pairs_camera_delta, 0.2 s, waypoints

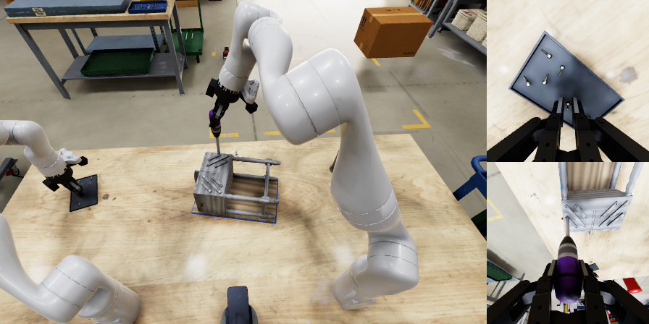R -86 -138 767, -38 53 76, -19 76 -62, 33. L -633 113 933, 0 63 77, 87 38 -31, 12. Camera 821, 0 -63 -77

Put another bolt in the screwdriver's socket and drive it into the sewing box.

R: position x=+0 y=+3 z=+5 rotation rx=-0.1 ry=+0.1 rz=+0.0 grip=-11 | L: position x=+0 y=+0 z=+0
